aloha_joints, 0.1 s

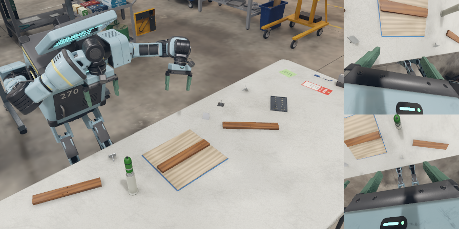R joints 131 10 -69 80 -77 116 -104, 472 -26 426, 0 0 -100, 0 -100 0, 110. L joints 25 73 22 121 98 -95 18, 396 406 254, 23 -35 -91, -24 -92 30, 110. Torso joints 420. Base. Camera 1487 -430 1122, -65 47 -60, 61 79 -4
[0.436, 1.278, 0.378, 2.103, 1.709, -1.655, 0.307, 1.00, 2.287, 0.181, -1.196, 1.405, -1.349, 2.021, -1.815, 1.00, 0.420, 0.000, 0.000, 0.000]

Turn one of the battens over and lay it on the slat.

[0.393, 1.139, 0.415, 2.145, 1.720, -1.614, 0.305, 1.00, 2.287, 0.181, -1.197, 1.404, -1.350, 2.022, -1.816, 1.00, 0.420, 0.000, 0.000, 0.000]
